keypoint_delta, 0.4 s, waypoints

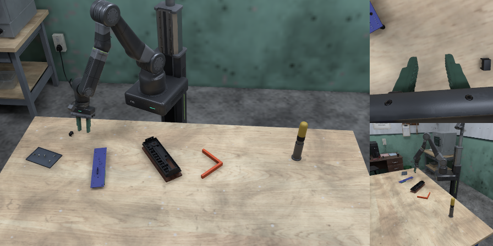R -522 1258 1486, -6 96 -28, -95 2 30, 39. Base. Camera 1344, -1 64 77, 100 2 0

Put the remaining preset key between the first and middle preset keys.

R453517520489502505493500516 B500500500
